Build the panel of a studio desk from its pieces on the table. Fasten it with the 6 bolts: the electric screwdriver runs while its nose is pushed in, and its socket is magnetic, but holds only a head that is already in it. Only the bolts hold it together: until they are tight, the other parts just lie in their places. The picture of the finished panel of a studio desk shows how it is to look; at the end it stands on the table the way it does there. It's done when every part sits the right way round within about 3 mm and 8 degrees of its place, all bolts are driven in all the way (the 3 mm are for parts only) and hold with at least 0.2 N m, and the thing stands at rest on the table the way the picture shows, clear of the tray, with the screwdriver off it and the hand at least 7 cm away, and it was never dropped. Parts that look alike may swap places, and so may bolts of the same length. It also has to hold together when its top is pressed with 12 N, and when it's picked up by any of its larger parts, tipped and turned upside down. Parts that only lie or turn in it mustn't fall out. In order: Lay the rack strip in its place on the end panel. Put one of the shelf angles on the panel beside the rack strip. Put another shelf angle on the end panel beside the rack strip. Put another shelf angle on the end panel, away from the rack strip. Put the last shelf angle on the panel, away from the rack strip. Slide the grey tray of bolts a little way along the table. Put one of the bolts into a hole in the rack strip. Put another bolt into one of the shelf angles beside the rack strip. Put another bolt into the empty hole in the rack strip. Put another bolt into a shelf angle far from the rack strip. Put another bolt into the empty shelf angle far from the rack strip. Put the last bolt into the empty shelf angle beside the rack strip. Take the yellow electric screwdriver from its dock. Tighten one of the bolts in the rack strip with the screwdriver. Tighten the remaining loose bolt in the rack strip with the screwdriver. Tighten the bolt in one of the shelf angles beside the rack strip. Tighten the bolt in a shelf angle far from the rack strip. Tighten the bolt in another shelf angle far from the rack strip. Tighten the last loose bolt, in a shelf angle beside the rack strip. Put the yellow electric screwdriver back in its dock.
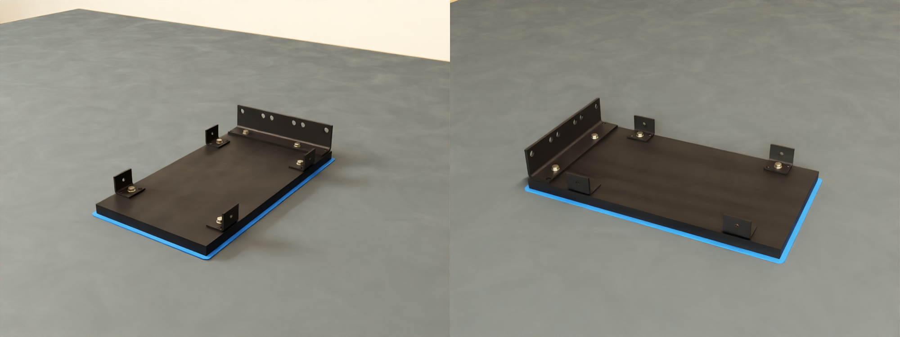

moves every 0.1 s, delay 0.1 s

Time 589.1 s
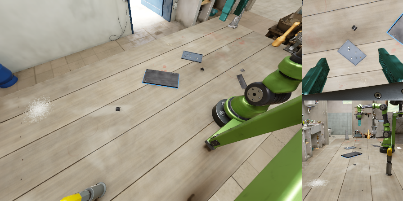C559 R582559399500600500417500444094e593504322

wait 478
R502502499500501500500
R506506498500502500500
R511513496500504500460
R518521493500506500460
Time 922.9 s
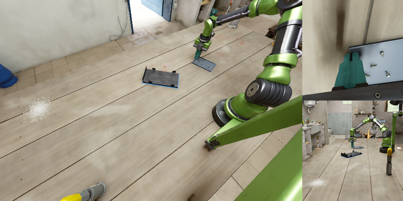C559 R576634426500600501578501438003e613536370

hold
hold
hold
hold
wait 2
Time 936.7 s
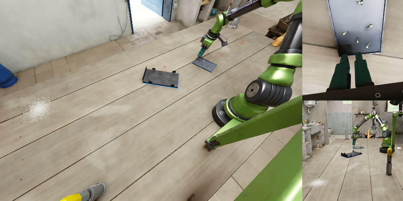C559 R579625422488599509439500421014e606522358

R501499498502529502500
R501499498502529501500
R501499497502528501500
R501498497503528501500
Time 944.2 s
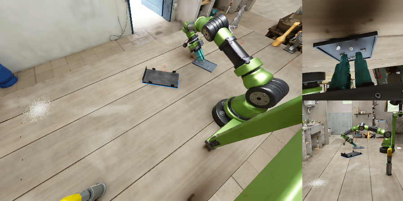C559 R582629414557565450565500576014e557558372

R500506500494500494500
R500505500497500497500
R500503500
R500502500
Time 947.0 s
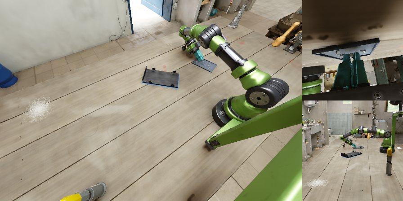C559 R582629415563557446565500576006e556568374

R475478493506497508500
R466477490508497510500
R459479487510496512500e491457473
R454483485510495513500
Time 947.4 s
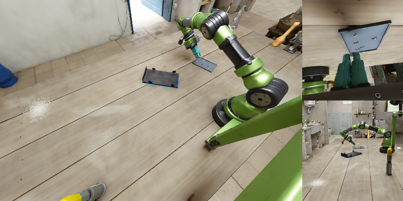C559 R570620411556570456561500579006e552553367

R452488484510495514500
R452492484511495515500
R452495485511495516500
R451498485511495516500
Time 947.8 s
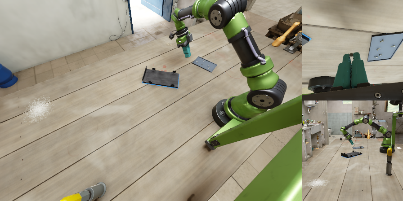C559 R550615403542587473555500584006e550537353

R451500485510495517500
R452501485510495517500
R452501484510495517500
R451501484509495517500
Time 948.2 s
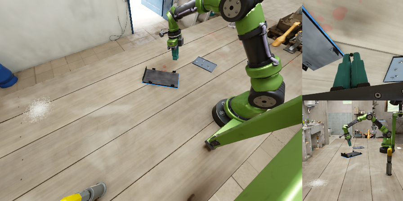C559 R528615396520597489548500588006e550527342

R451502485509495517500
R451504485509495517500
R452506485508495517500
R453510485507495516500
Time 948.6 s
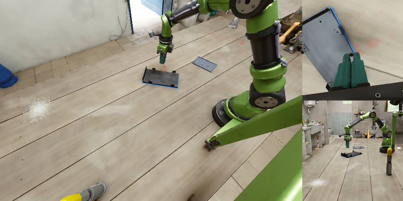C559 R507616389494600503541500591006e551522334

R458514487506495515500e498501500
R468517490505496512500
R479517494504498509500
R490515497502499505500
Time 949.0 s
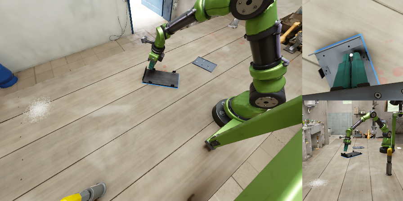C559 R490623384474596510536500593006e550522332

R498512499501499502500
R500509501
R500505500500500501500
R500502500500500501500
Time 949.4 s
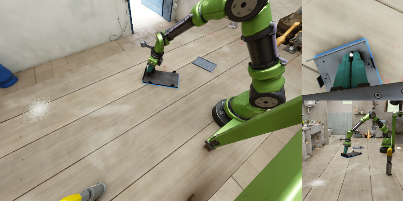C559 R489627383471595511535500594006e549524334

hold
hold
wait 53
R499502500
R498504501
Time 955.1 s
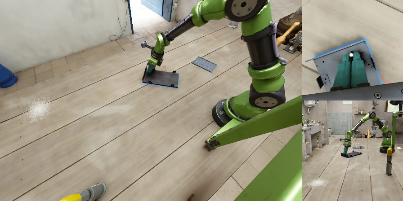C559 R489628383470595511535500594006e549524334

R498505501
R498505501
R499504501
R500503500
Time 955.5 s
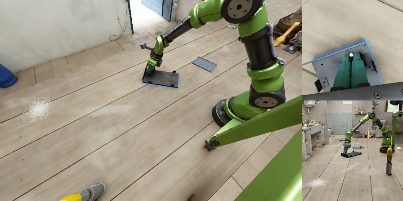C559 R488630384470595511535500594006e548525335

R500502500
R500502500
R500502500
hold
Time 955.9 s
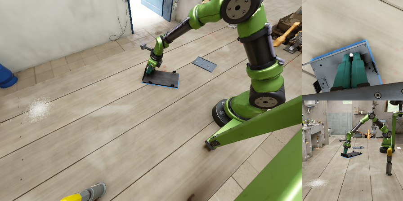C559 R488631384470595511535500594006e548526336

R500502499
hold
R500501500
hold
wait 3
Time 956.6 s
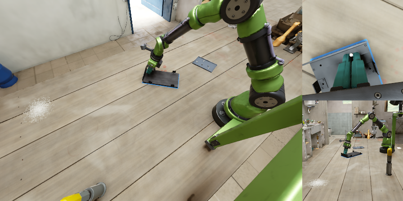C559 R488631384470595511535500594006e547526336

hold
hold
R500501500500500500506
hold
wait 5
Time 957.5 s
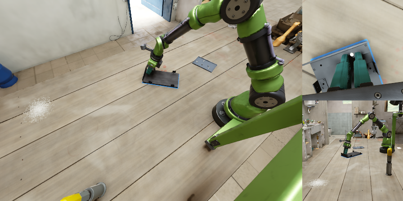C559 R488631383470595511535500594012e547526336

hold
hold
hold
hold
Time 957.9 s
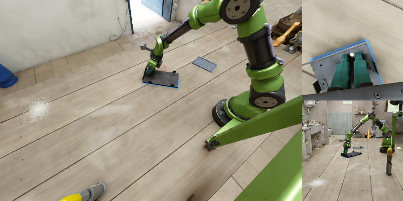C559 R488631383470595511535500594012e547526336

hold
hold
hold
hold
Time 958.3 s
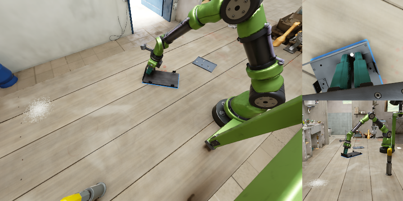C559 R488631383470595511535500594012e547526336

hold
hold
hold
hold
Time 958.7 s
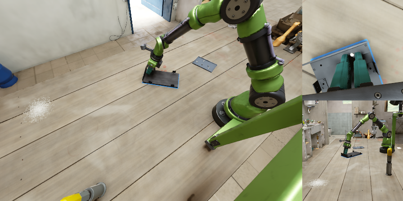C559 R488631383470595511535500594012e547526336

hold
hold
hold
hold
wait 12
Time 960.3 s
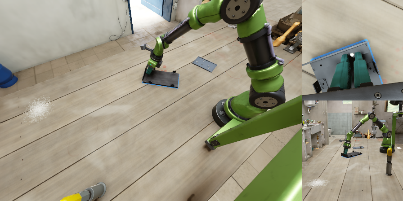C559 R488631383470595511535500594012e547526336

hold
hold
hold
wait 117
R500498500
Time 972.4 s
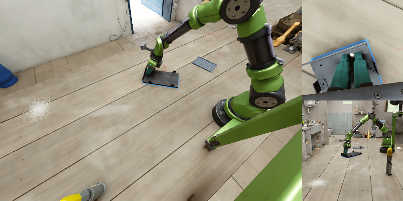C559 R488631383470595511535500594012e547526336

R500494500
R500490500
R500489501
R501489501500499500500
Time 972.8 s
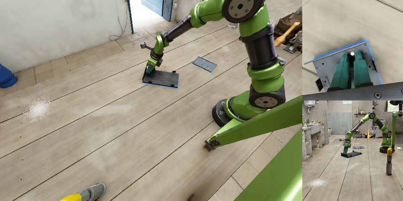C559 R488628383470595511535500594012e548525335

R503489501499498499505
R512488503499494497500
R522487506499490495500
R533487508498487492500
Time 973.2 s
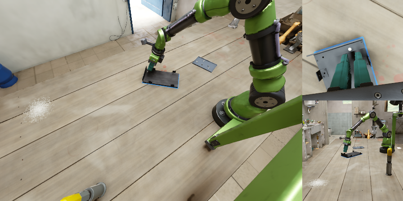C559 R492623385472596508529500596017e551523334

R541486510498484491497
R545488510498482490500
R546491510499482489500
R546495510500482489507
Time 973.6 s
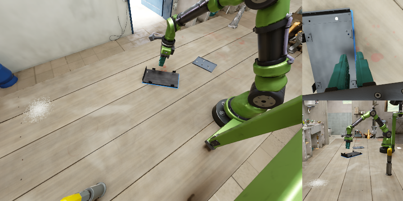C559 R510618389485599501504500600014e558519337

R545498510500481489500
R545498510501481488500
R546498511502481488500
R547499511503481489500
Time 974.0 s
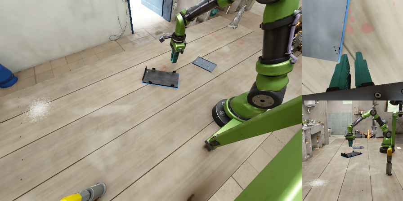C559 R530616394501600501476500597014e563517338

R548499511504481490500
R548500510504481490500
R548501511505481490500
R546502511506481490500
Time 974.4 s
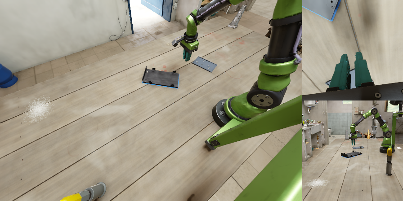C559 R551616399515598509449500586014e568514337

R545503510506482491500
R545506510507482492500
R544509510507483493500
R538511509507485494500
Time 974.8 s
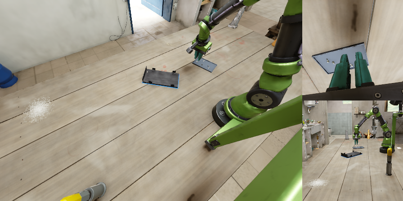C559 R571618404523594525427500568014e573511335

R531512508506487495500
R521511505504491497500
R511510502503495498500
R505508501
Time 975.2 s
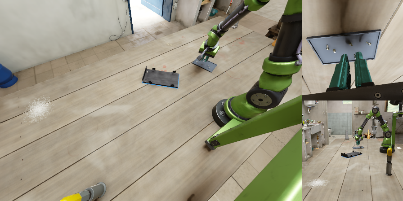C559 R583623407523590536416500555014e574511336

R501506501501499499500
R500503500
hold
hold
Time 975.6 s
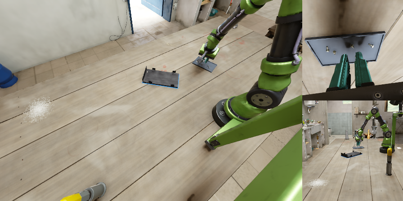C559 R583625407523590538415500553014e572513337

hold
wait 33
R500501500502499498500
R500503501505497497500
R500504501508495495500
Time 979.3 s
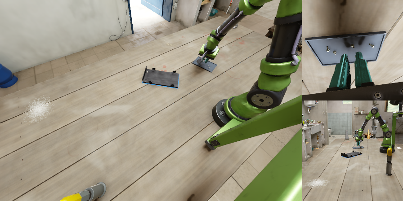C559 R583626407525588540415500552014e570513337

R500505500510494494500
R499505501512493493500
R499504502514493493500e421554469
R499502502515493493500
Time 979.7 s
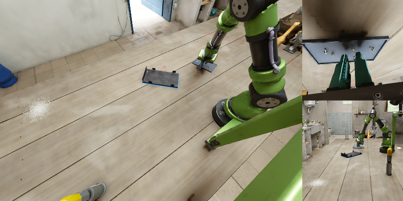C559 R583628408528578556410500544014e549522330

R499501502515493494500e440575467
R500502502514493494500
R500504502512494495500
R500505501509496497500
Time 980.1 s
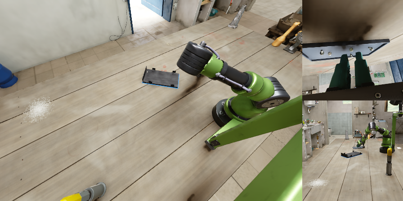C559 R583629408527562574406500535014e523552316

R500505500505497498500
R500504500
hold
R500502500500500500500
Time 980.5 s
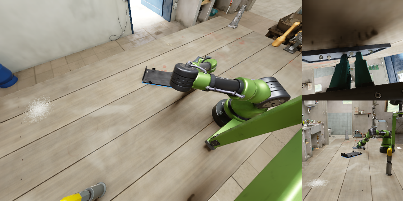C559 R583631409526556579405500531014e519567312

R500501500500500500497
hold
hold
hold
hold
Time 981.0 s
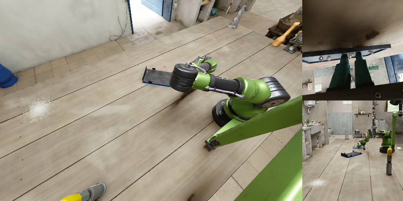C559 R583631409526556579405500531014e519567312

R500500499500500500497
hold
R500500500500500500497
hold
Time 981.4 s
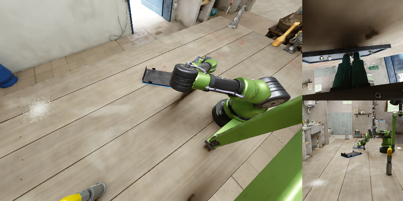C559 R583631408526556579405500531007e519567312

hold
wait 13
R500499500
R499495500499500500500
R498489500498500501500
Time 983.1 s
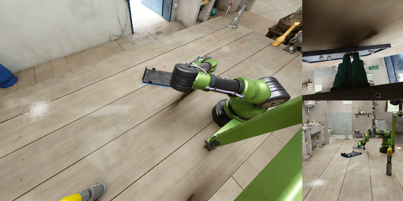C559 R583631409526556579405500531006e519567312

R491483496495500502500
R483480492493499502500e519443489
R476480489491499503500e528438485
R472482487490499503500
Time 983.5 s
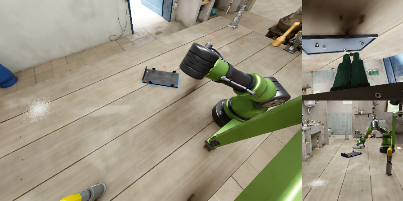C559 R578623406523563574405500530006e524549310

R471484487490499503500
R470489487489499503500
R469491488489499504500
R466491487488499504500
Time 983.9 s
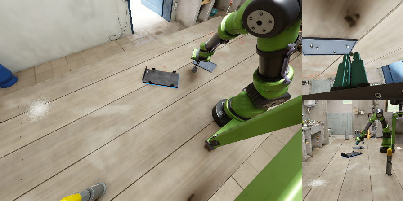C559 R565617400519575563404500529006e547520309

R460493484485498505500
R455495481482498505500
R453497480481498505500
R451499480481498506500
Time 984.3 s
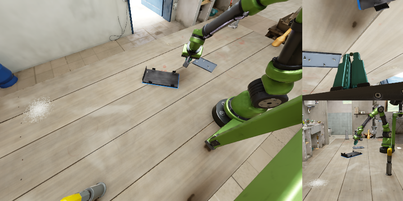C559 R547614392512589544404500526006e568509319

R451502479481498506500
R452503479481498505500
R452503480481498505500
R452504481481498505500
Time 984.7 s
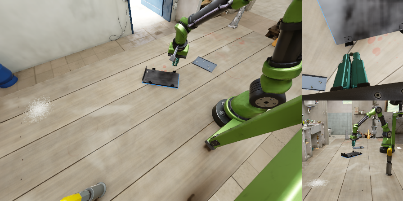C559 R526614383504598517403500523006e565511325

R452507480481498505500
R453510479482498504500
R455513480483498504500
R459516482485498504500
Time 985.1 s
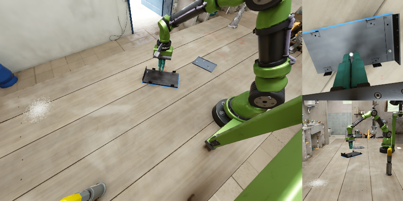C559 R505617374498599489402500520006e556518333

R468518487488499503500
R479519491491499502500
R490518496495500501500
R497515499498500501500
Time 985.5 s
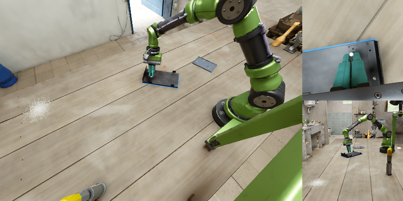C559 R492624368495596473402500518006e548529341

R500510500499500501500
R501505500
hold
hold
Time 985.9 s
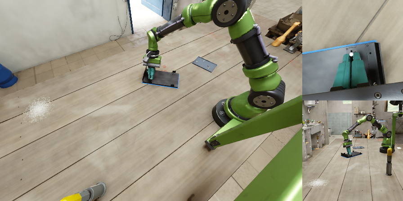C559 R492628368494596471402500518006e546531343

R500500501
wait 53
R500501499
R500504498
R500506497
R500505498
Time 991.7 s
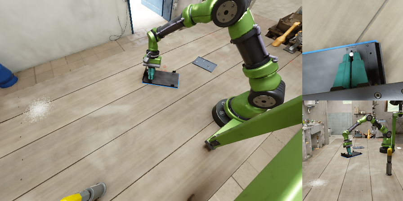C559 R492628368494596471402500518006e546531343

R500504499
R500503499
R500502499
R500502500
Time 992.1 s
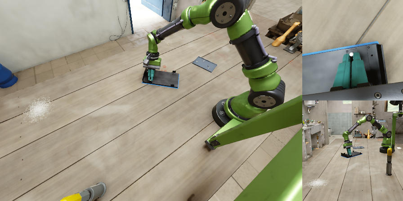C559 R492630367494596471402500518006e546532343

R500502500
R500502500
hold
hold
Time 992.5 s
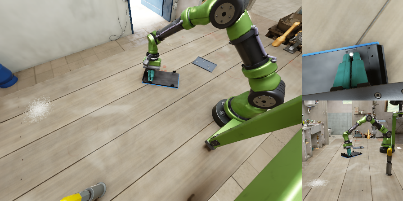C559 R492631367494596471402500518006e545532343

hold
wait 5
R500501500500500500506
hold
hold
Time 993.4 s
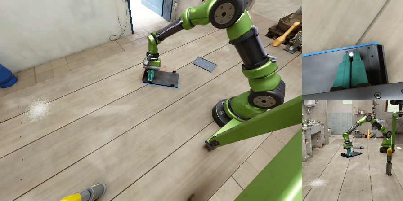C559 R492631367494596471402500518006e545532343

hold
hold
hold
hold
